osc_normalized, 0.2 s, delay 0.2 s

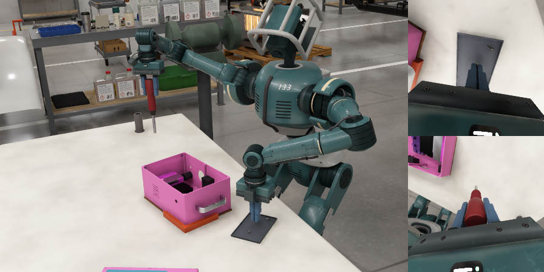R 420 -341 328, 1 2 -100, 50 -87 -1, 34. L 432 216 34, 0 1 -100, -30 95 1, 2. Base. Camera 1348 1114 833, -58 -72 -38, -76 64 -5

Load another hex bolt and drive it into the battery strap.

[-0.016, 0.103, 0.006, 0.000, 0.000, 0.000, 0.99, -0.026, -0.022, 0.022, -0.102, 0.017, 0.096, 1.00, 0.000, 0.000, 0.000]
